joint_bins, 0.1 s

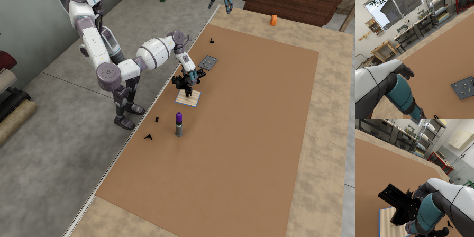R joints 83 41 -78 114 34 -101 100, 682 -140 945, 0 0 -100, 83 -56 0, 72, tips 22 13 153, 34 105 155, 9 106 155. L joints 74 80 -55 113 65 -62 36, 660 461 1076, 0 0 -100, -100 0 0, 119, tips 21 14 152, 30 -130 154, 6 -130 154. Torso joints 509. Base. Camera 1089 -1178 2033, -25 54 -80, 91 42 0

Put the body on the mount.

126 127 126 126 125 130 129 122 128 128 128 128 128 128 128 128 128 128 128 128 128 128 128 128 255 128 128 128 128 128 128 128 128 128 128 128 128 128
